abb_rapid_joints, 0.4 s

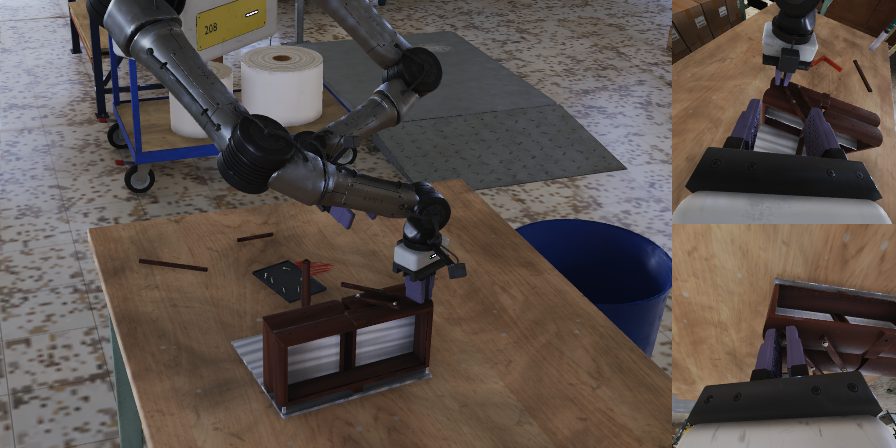R joints 58 11 -92 61 66 -68 -113, 552 -49 180, 0 1 -100, -20 -98 -1, 10. L joints 46 22 -109 113 -32 -83 -81, 392 -4 274, 90 -25 -36, -27 -96 0, 54. Torso joints 583. Base. Camera 1321 -1507 1174, -49 74 -46, 83 56 2
T_ROB_R: MoveAbsJ [58.3,11.5,-92.0,61.1,65.6,-68.3,-113.3], vmax, fine, tool0;
T_ROB_R: g_MoveTo 10.0;
T_ROB_L: MoveAbsJ [45.8,22.5,-108.6,112.8,-32.3,-83.2,-80.6], vmax, fine, tool0;
T_ROB_L: g_MoveTo 54.2;
Set_torso [583.4];
Set_base [0.0,0.0,0.0];

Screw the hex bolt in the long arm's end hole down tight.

T_ROB_R: MoveAbsJ [60.8,11.2,-96.9,61.0,69.7,-66.0,-164.7], vmax, fine, tool0;
T_ROB_R: g_MoveTo 0.0;
T_ROB_L: MoveAbsJ [45.8,22.5,-108.6,112.9,-32.3,-83.2,-80.7], vmax, fine, tool0;
